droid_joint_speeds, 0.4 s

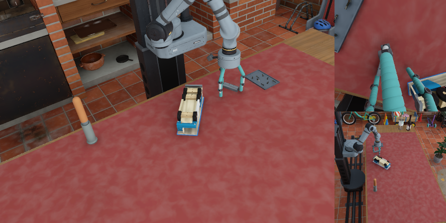R joints 41 -80 37 118 -15 31 -43, 440 95 14, 2 -5 -100, 99 -15 3, 107. Torso joints 679. Base. Camera 1436 -639 906, -72 29 -63, 46 88 -13

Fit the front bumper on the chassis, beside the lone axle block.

[0.00, 0.00, 0.00, 0.00, 0.00, 0.00, 0.00, 0.33, 0.000, 0.000, 0.000, 0.000]
